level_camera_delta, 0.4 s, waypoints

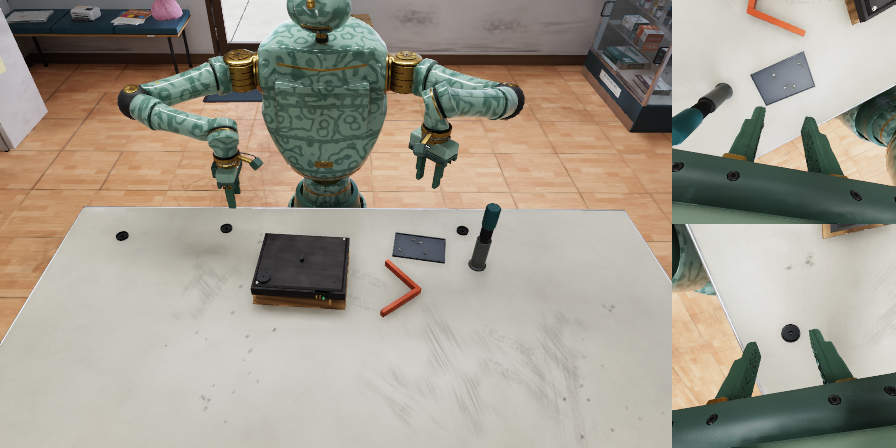R -290 866 1053, 0 100 1, -3 1 -100, 54. L 229 727 957, 0 100 0, -68 0 73, 40. Base. Camera 991, 0 68 74, 100 0 0

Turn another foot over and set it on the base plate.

R501500500500500500500 L501501500500500500500 B496460500
